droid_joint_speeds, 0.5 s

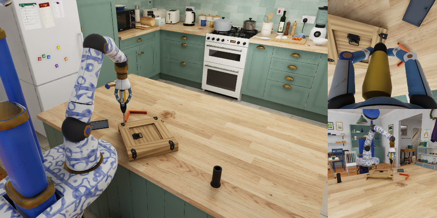R joints -13 29 12 96 -5 57 -12, 497 184 208, -4 1 -100, 78 63 -2, 30, tips 0 -30 146, 18 8 145, -17 7 145. Torso joints 534. Base. Camera -387 -743 868, 71 51 -49, 58 -81 0

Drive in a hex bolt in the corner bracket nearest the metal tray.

[-0.04, -0.05, -0.01, 0.07, -0.04, -0.07, 0.06, 0.90, 0.000, 0.000, 0.000, 0.000, 0.000, 0.000, 0.000, 0.000, 0.000, 0.000, 0.000, 0.000, 0.000]
